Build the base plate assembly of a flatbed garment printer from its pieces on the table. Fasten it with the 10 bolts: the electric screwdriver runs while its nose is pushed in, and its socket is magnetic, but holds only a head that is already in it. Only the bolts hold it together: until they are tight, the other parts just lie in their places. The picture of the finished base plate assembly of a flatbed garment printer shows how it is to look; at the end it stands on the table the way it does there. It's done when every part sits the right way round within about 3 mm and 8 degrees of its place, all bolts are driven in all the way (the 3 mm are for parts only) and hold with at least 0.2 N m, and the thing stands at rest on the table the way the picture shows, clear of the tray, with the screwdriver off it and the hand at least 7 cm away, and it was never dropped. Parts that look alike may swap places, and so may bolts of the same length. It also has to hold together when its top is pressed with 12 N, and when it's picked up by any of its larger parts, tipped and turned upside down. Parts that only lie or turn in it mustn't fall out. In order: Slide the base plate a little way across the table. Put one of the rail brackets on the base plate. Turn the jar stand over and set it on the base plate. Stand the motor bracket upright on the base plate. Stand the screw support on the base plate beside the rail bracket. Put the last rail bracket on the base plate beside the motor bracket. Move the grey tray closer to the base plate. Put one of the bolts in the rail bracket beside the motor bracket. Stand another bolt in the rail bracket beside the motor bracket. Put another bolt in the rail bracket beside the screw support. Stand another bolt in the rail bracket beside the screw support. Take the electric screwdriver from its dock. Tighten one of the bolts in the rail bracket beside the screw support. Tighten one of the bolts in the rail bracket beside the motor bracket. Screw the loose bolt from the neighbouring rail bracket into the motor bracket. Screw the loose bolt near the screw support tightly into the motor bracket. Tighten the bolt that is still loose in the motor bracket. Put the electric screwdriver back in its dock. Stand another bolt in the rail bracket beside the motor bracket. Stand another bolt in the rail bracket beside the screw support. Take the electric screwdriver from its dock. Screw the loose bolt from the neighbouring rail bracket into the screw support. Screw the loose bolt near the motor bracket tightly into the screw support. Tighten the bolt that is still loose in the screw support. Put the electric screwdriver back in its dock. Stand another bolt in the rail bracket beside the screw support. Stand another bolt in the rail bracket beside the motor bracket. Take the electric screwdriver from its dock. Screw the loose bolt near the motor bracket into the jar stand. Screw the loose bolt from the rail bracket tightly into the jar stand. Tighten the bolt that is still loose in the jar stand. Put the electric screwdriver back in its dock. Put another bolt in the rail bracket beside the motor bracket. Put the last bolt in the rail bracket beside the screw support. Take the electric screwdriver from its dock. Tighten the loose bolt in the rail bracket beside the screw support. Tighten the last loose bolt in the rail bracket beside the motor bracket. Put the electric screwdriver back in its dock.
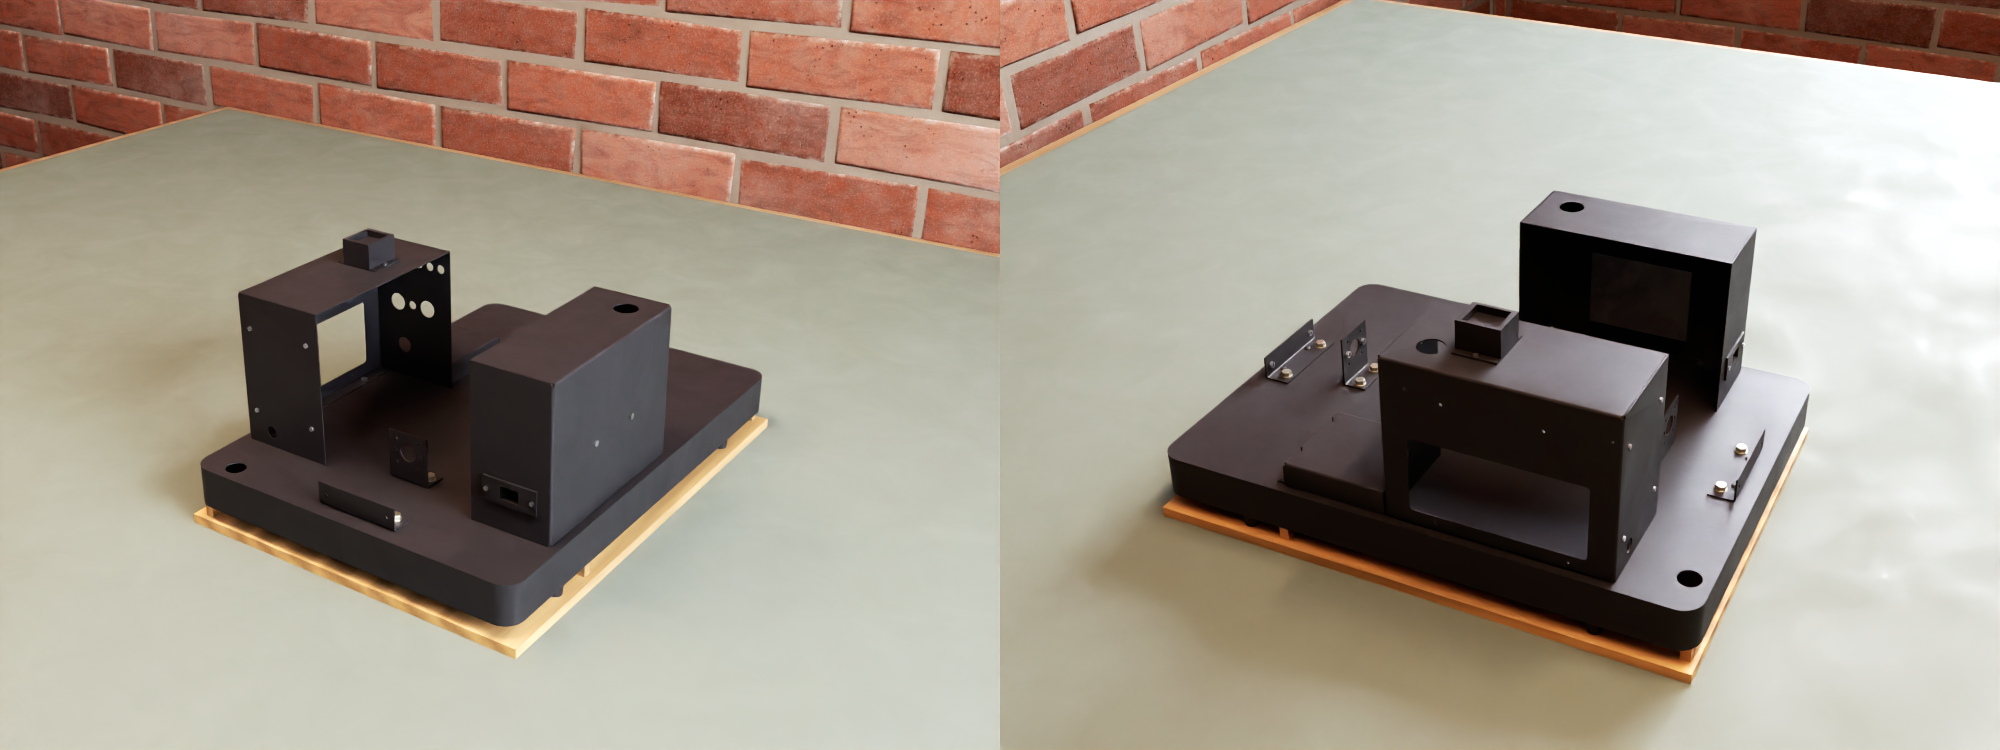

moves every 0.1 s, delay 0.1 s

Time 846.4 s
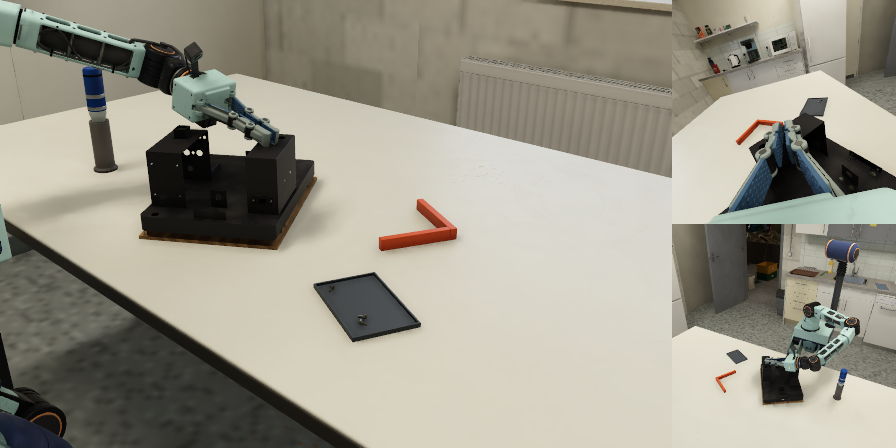C525 R474590530574526438436500423006e347541540

R500496501
R500493503503504503500
R499491507506507506500
R500491512510511510500
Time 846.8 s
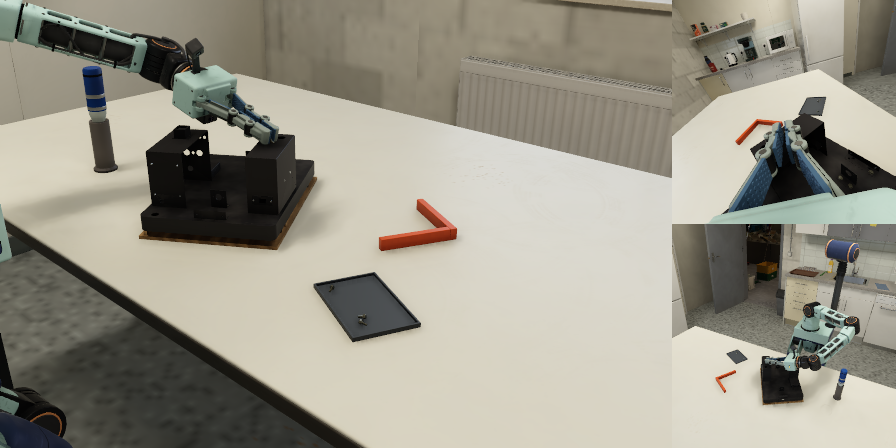C525 R474588531570531436433501426006e352535540

R499493515513514512500
R499495517516517513500
R498496518518518513500
R498497518520518513500
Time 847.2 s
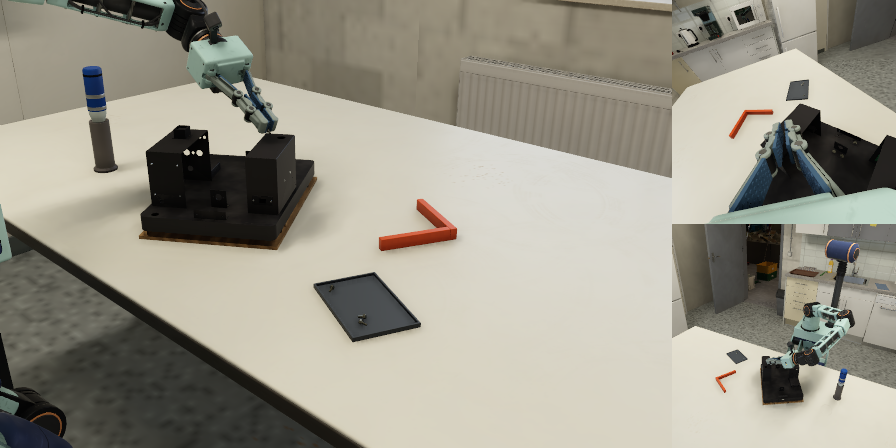C525 R474585538548555432418501443006e371523540

R497498517521519512500
R497499516522519510500
R496500516523519508500
R495500516523518506500
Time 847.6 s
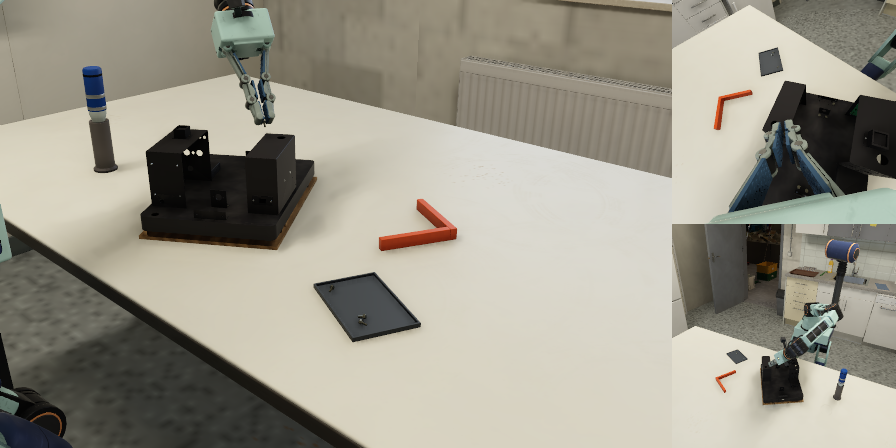C525 R472584546517583447404501471006e388514535

R495501517523519505500
R495504516523518504500
R495508516523518502500
R495516513521517500500
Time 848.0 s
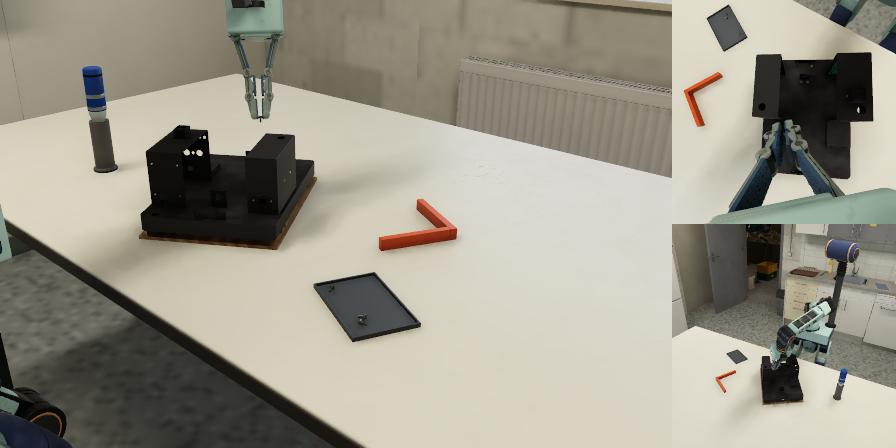C525 R470585553502596472400500495006e393504529

R495525512518514499500e491488497
R496529510513510498500
R498529507509507498500
R499523504506504499500
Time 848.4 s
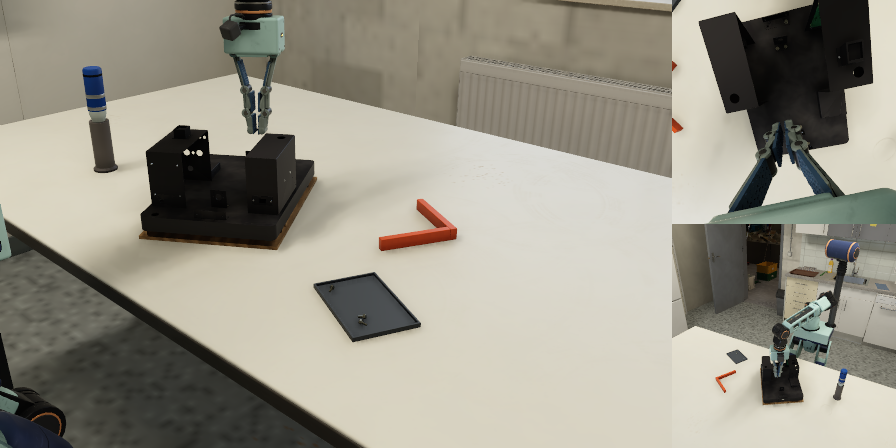C525 R468596557500600496401500515006e391502528

R499515502503502499500
R499507501
hold
hold
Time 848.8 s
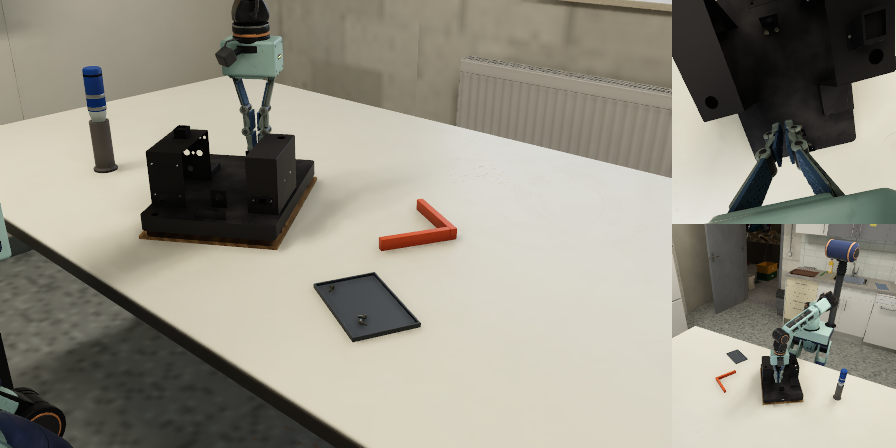C525 R468601558501600500402501518006e390502529

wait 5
R500501502
R501501507
R502502514
R504503522
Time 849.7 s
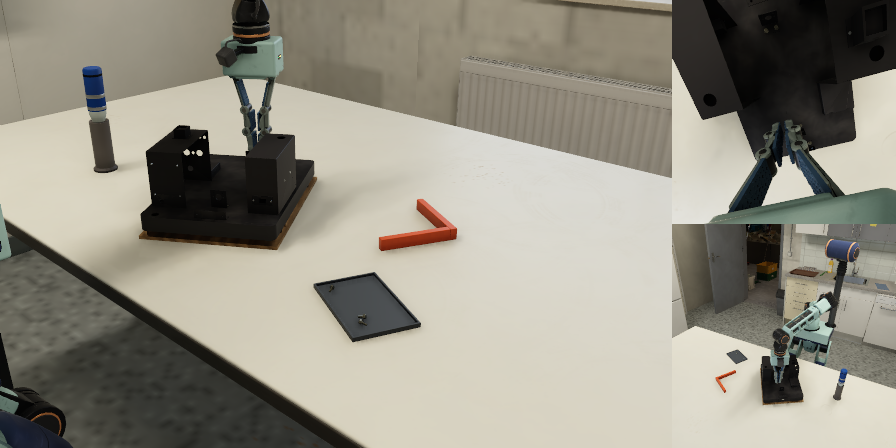C525 R468602560501600500402501518006e391504530

R504505526
R504510523
R503515517
R502516511
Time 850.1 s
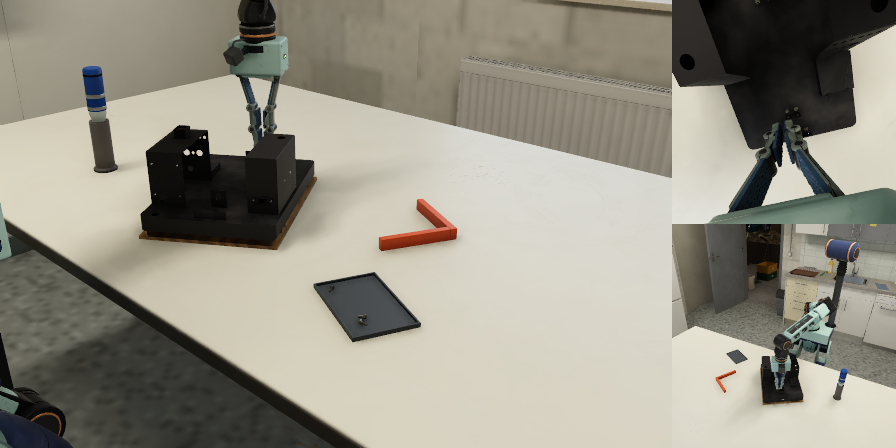C525 R470605571500600499402501518006e395511532

R501513506
R500509502
R500504501
hold
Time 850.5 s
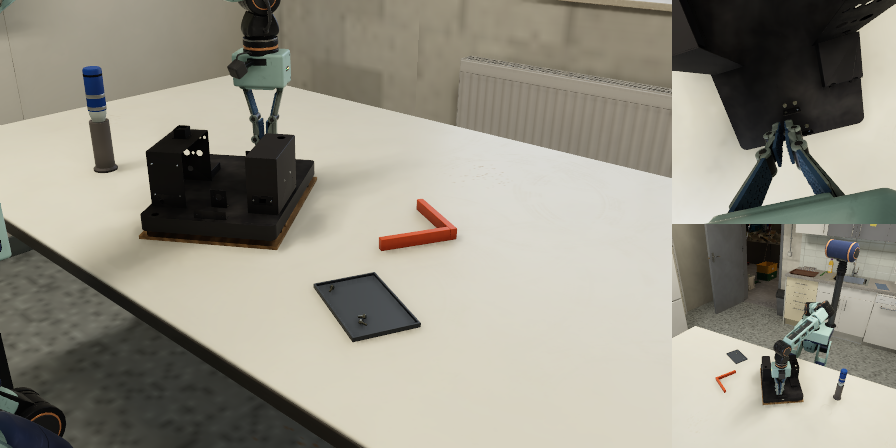C525 R470610573501600500402501518006e396514533

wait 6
R500500501
hold
hold
hold
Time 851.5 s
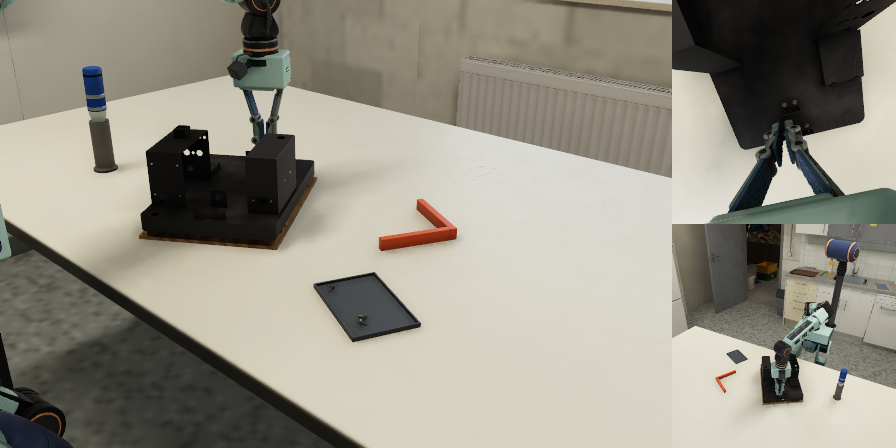C525 R470610573501600500402501518006e396514533

hold
hold
R500501500
R500502500
R500504500e499506501
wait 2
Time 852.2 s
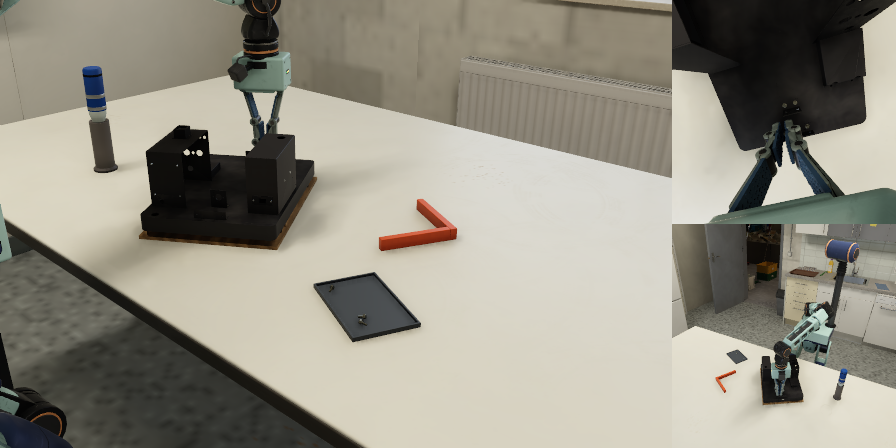C525 R470611573501600500402501518006e396516533

hold
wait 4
R500502500
R500504500
hold
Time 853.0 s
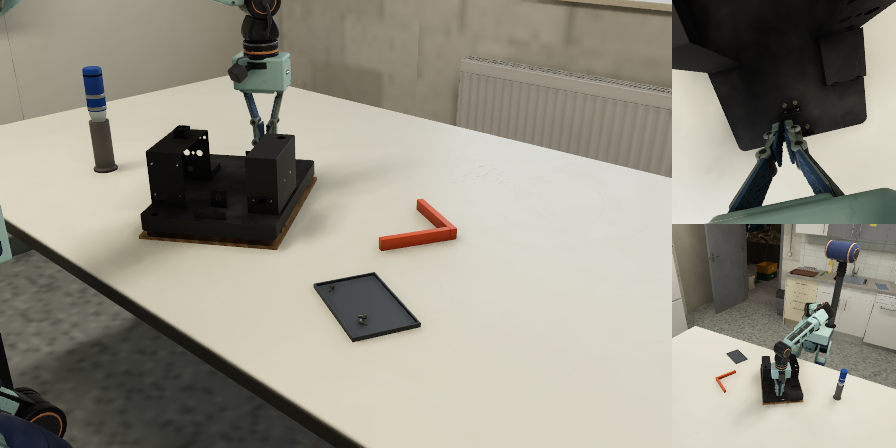C525 R470612573501600500402501518006e396516534

hold
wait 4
R500500500500500500507
hold
hold
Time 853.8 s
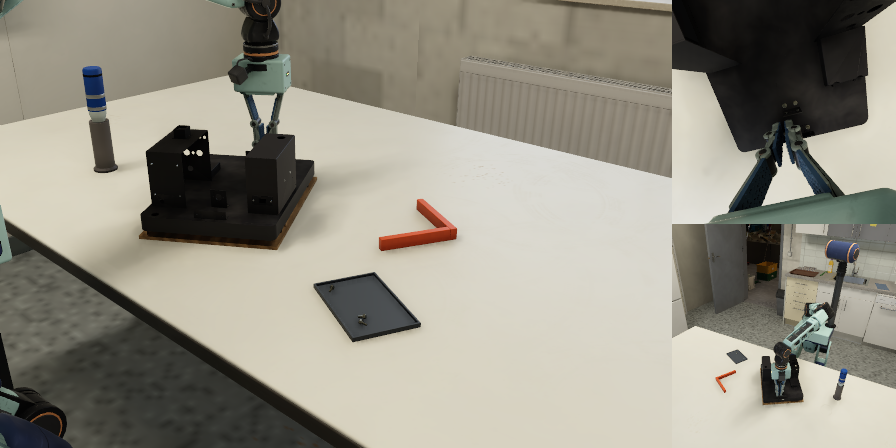C525 R470612573501600500402501518006e396516534

hold
R500500500500500500508
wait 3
R500500500500500500515
hold
R499500500500500500492
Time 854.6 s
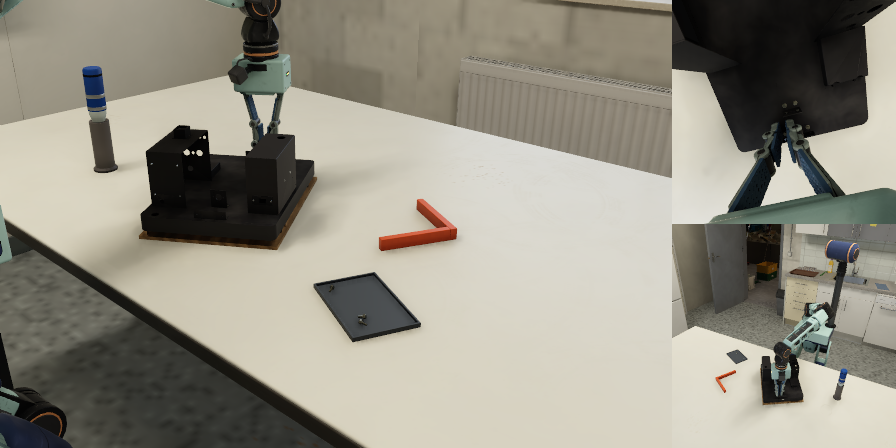C525 R470612573501600500402501518022e396516534

R499501500
R500501500500500500490
hold
hold
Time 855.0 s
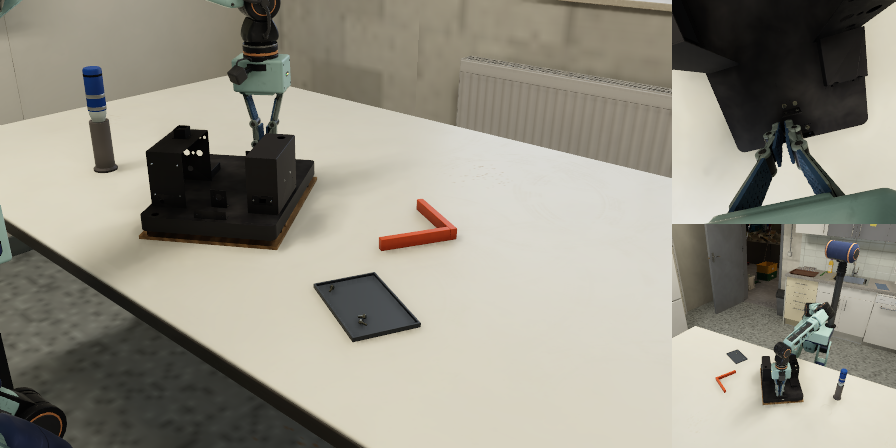C525 R470612573501600500402501518008e396516534

hold
hold
hold
hold
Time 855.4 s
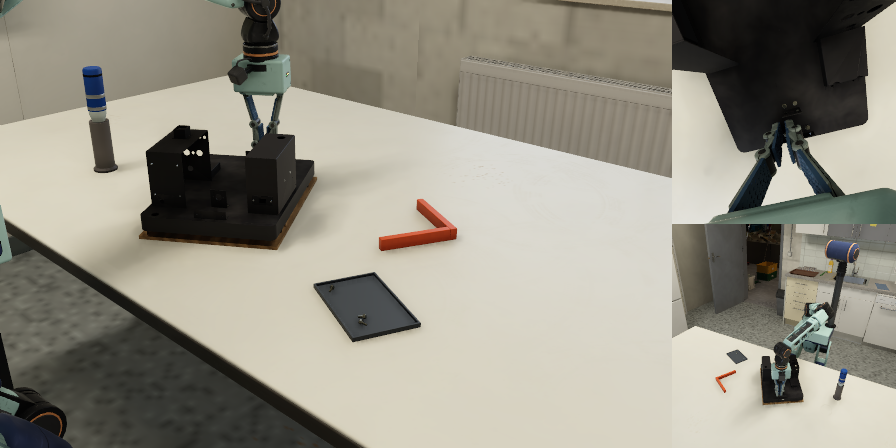C525 R470612573501600500402501518008e396516534

hold
hold
hold
hold
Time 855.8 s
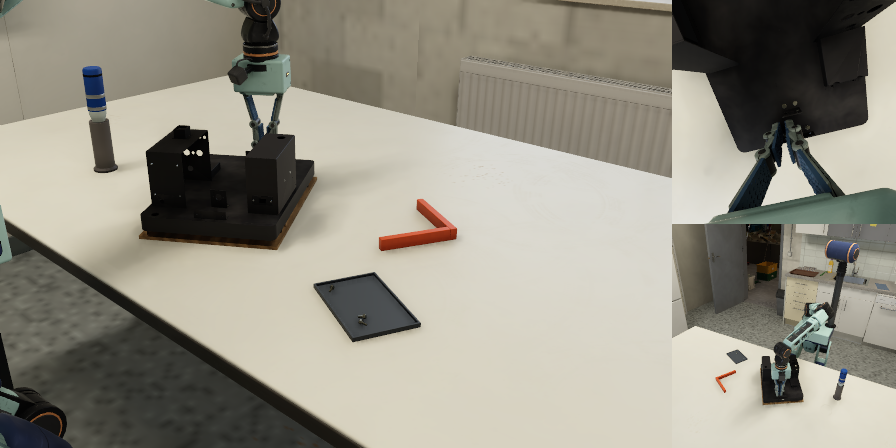C525 R470612573501600500402501518008e396516534

R500499500
R500497500
R500494500
R500494500
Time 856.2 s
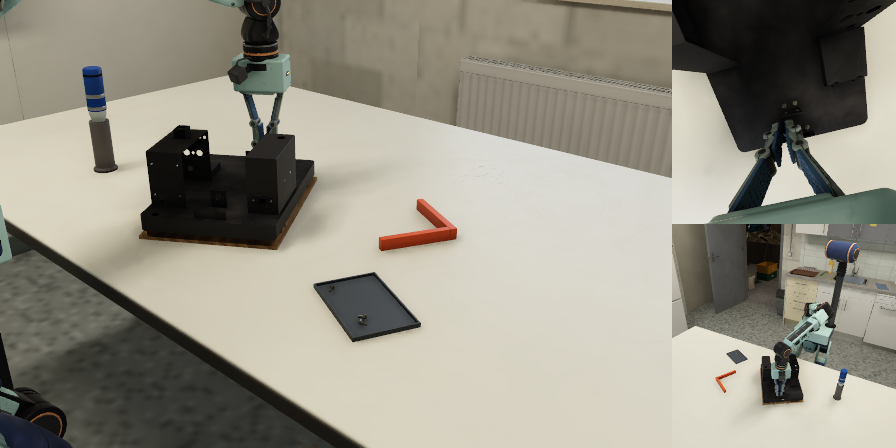C525 R470611573501600500402501518008e396515533

hold
hold
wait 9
R500499500
R500495500
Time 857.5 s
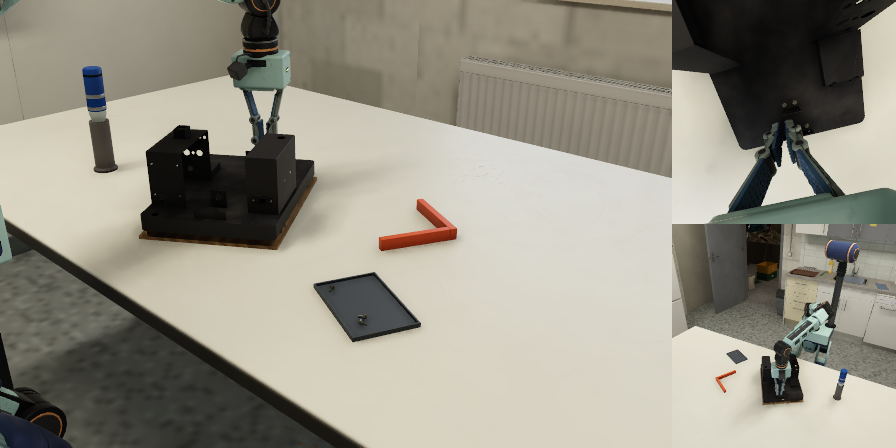C525 R470610573501600500402501518008e396515533

R501490499
R502483496
R503478492500501501500
R504471486
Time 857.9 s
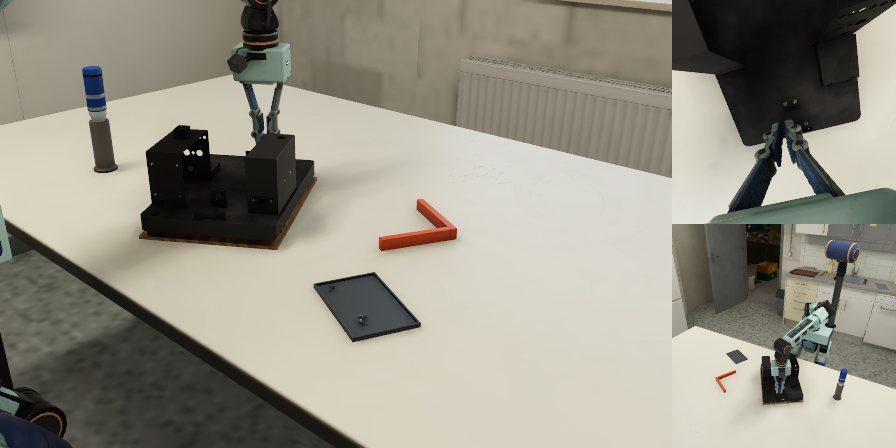C525 R471605572501600500402501518008e396511531

R505468479500501500505
R507469471500502500500
R511472464
R514478460499502500500
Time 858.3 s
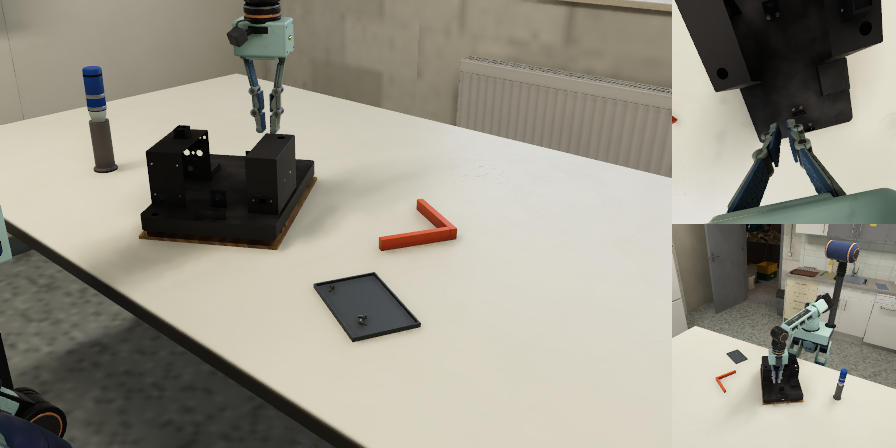C525 R475590559501600501402500520013e395501526

R514484460499503500500e504487490
R514490458499503500500
R514496456499503501500
R515499453500503501503
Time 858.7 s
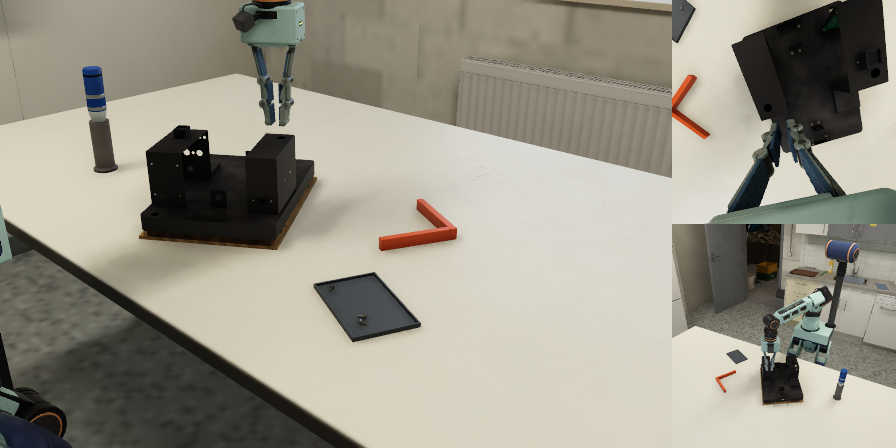C525 R480585543501600500403501524013e398495521

R514501454500502500500
R514501454499502500500
R513501455499503500497e511496491
R514503454500503500500
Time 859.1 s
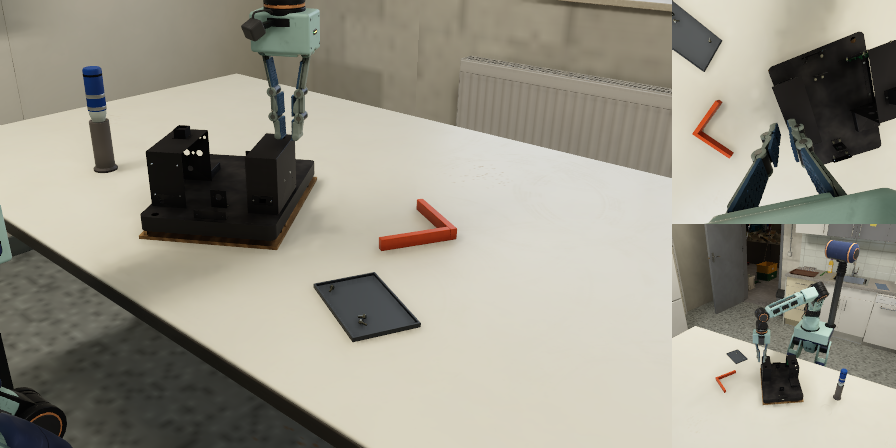C525 R487586520500600500404500529012e403491515

R514504456500503500500
R514507456499503500500
R514511456499502500500
R513515456500502500500
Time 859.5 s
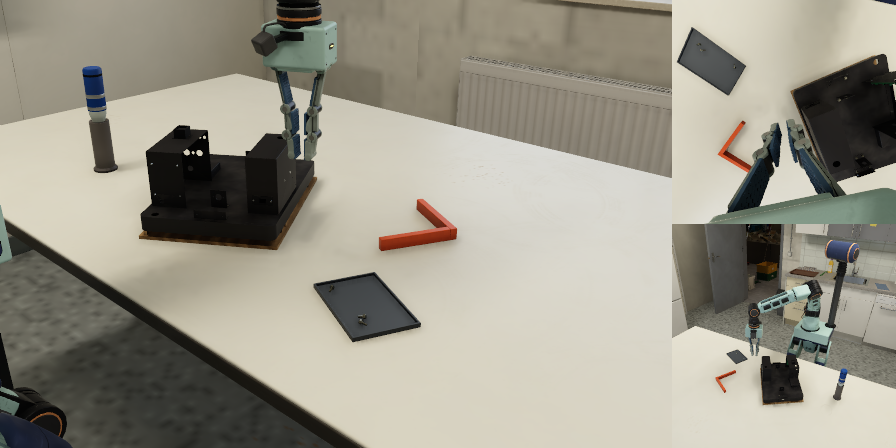C525 R493588503500600500405500532013e411491510

R513518458500503499505e521508492
R513520458499503499500
R513520459499502500500
R513519458500502500497
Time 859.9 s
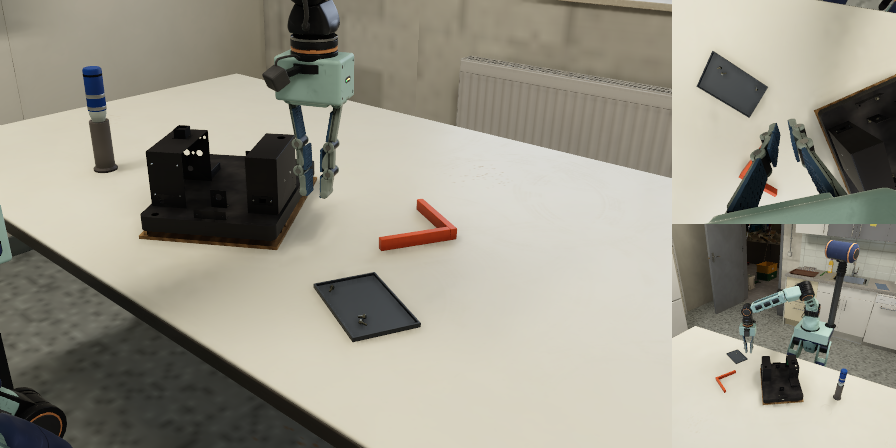C525 R498596484500600500407500536018e421495505

R513519458500503499500
R513520458500503499500
R514521458500502500500
R514521457499502500500
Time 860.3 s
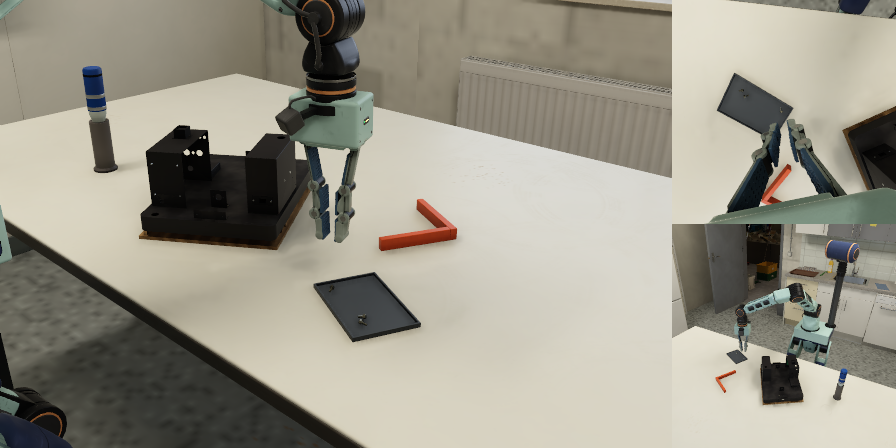C525 R505606463500600500408499539015e433500497

R513520459499503499500e524517482
R510518465500503499505
R507515473
R506510482
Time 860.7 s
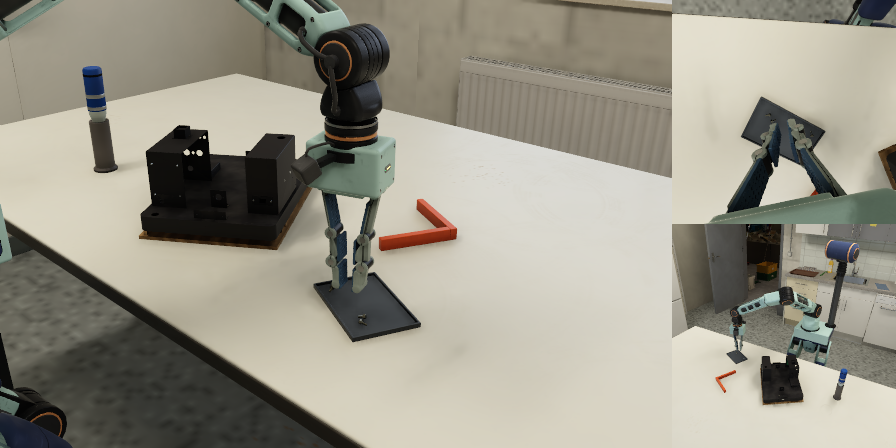C525 R509613449500600500409500542018e442506489

R503506489499501499496
hold
R500500499500500500500
hold
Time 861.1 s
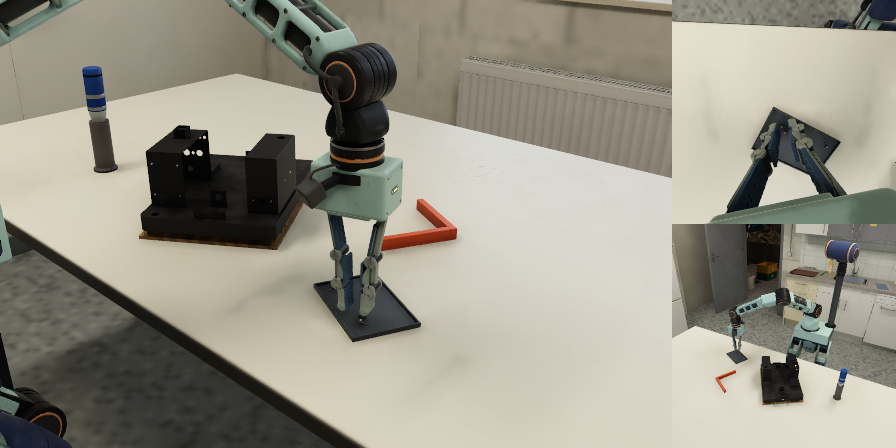C525 R510616445500600500410500543017e444508488

hold
hold
hold
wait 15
R501501503
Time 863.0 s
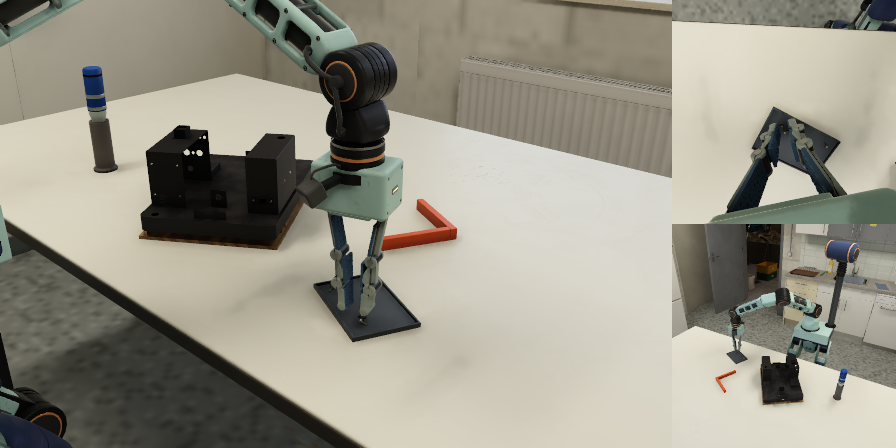C525 R511616445500600500410500543017e444508488

R503504506500501500500
R505507509500502500500
R506510511500503500500
R504511510
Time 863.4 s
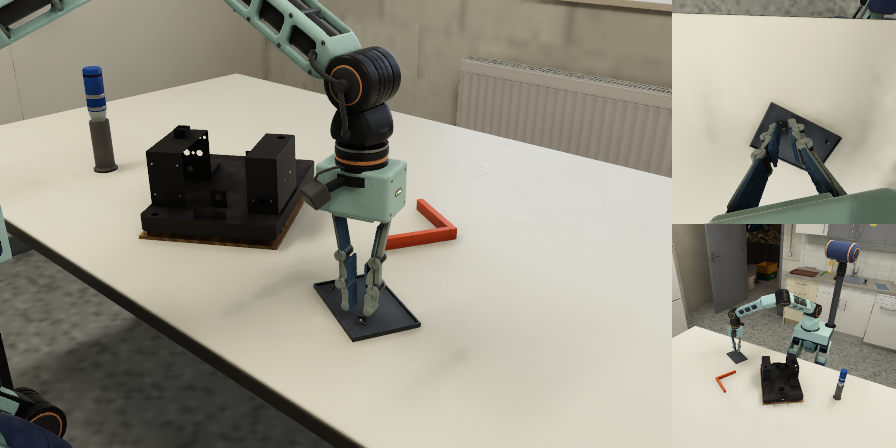C525 R512618448500600500411500545017e445510489

R503511507500501500500
R502508502
R501505500
hold
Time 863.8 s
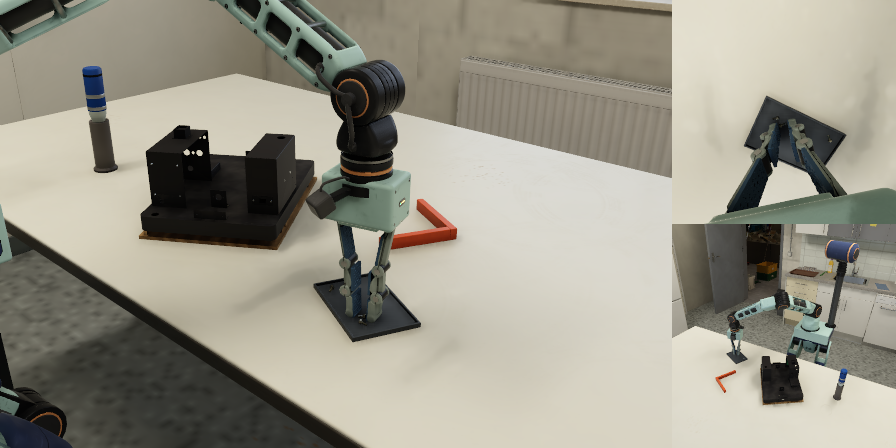C525 R513622450500600500411500546017e446512490

hold
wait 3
R500501500500501500492
hold
hold
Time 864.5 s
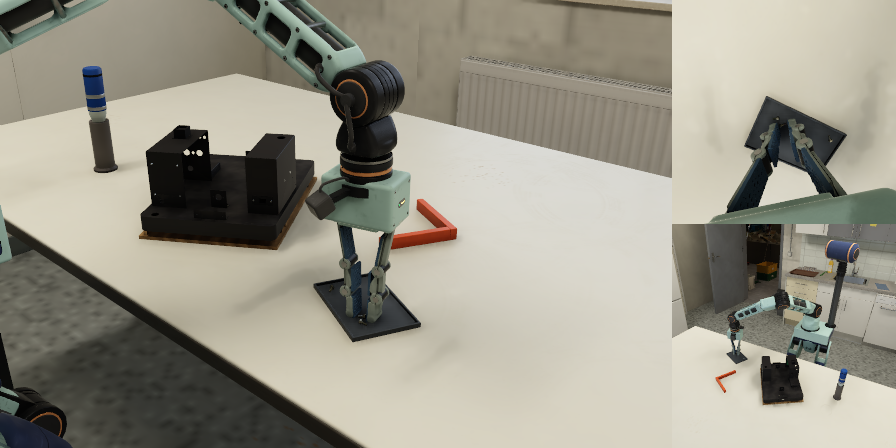C525 R513622450500600500412500547011e446512490

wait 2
R500501500500500500497
R500501500500500500497
R500501500500500500497
R500501500500500500497
R500501499500500500497
R500499499
R500495500
R499490501500498500500
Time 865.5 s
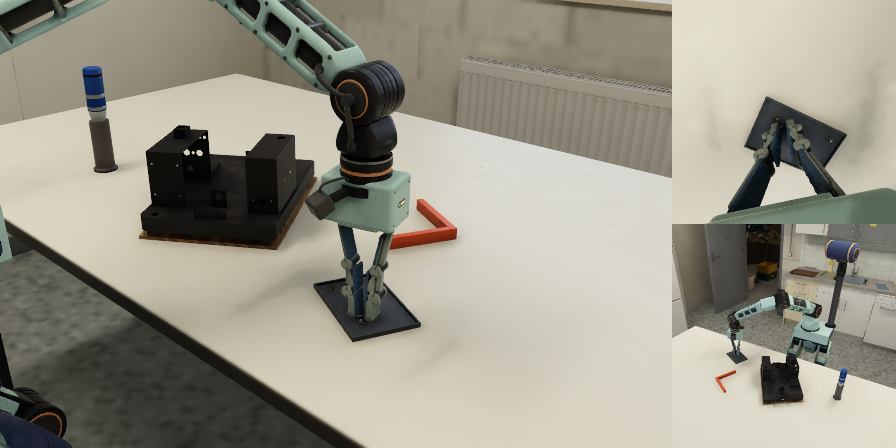C525 R513621450500600500412500547011e445512490

R498484503500496500500
R496479507500492500500e490488506
R494476513500485500500
R491478519500477500500
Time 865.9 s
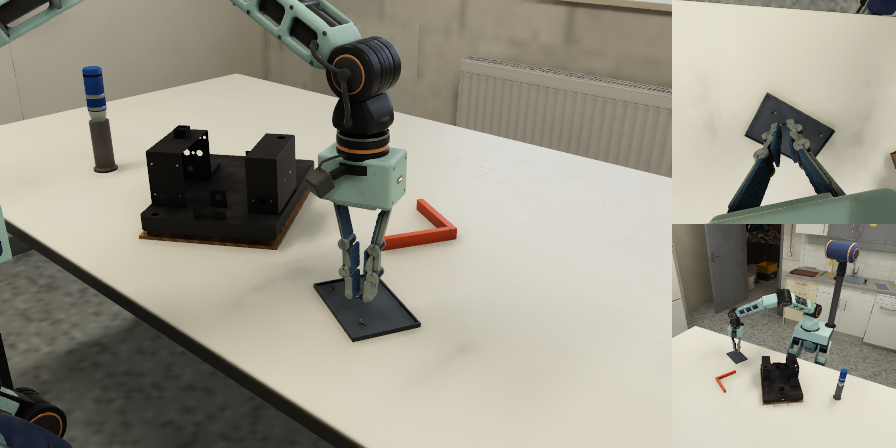C525 R511613453500600500406500534011e441506492

R488481524500471500500
R486483528500467500500
R486483531500465501500
R487483531500465501500
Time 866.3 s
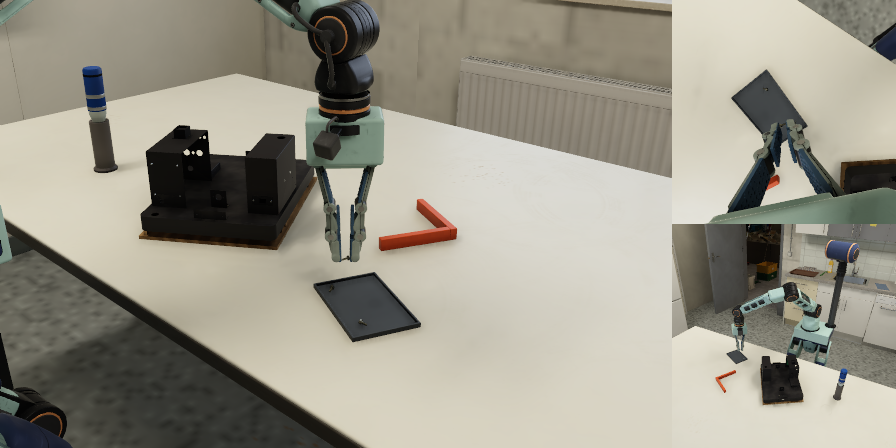C525 R506604465501600500401501486011e432496494

R488484532500464501500
R487484533500464500500e480484505
R486483533500464500500
R485483532500465501500
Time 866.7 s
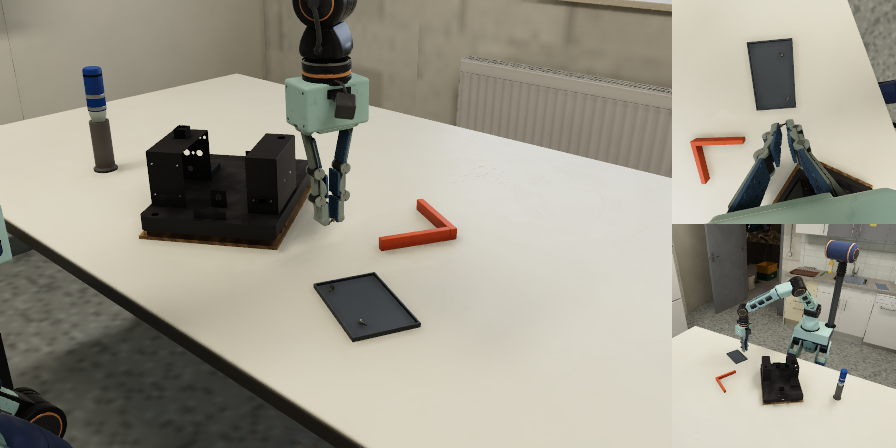C525 R500597479501600499423500436011e422488496

R485484532500465501500
R485485533500465501500
R485484534500465501500
R484484534500465500500
